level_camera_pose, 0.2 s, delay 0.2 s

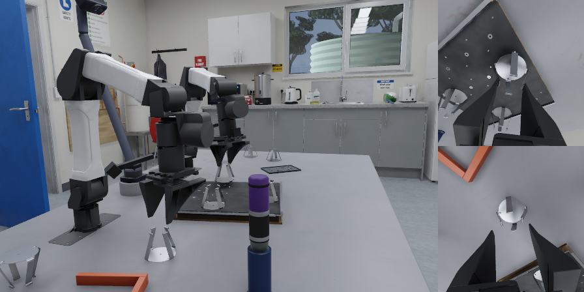R -135 254 656, 1 100 0, -74 1 67, 60. L 9 235 1076, 8 99 -8, 82 -2 57, 43. Camera 344, 0 16 99, 100 3 0
R466564414501600500426501567060 L502559519508599492582498557043

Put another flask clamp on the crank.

R466564414501600500426501567059 L502559519508599492582498557033
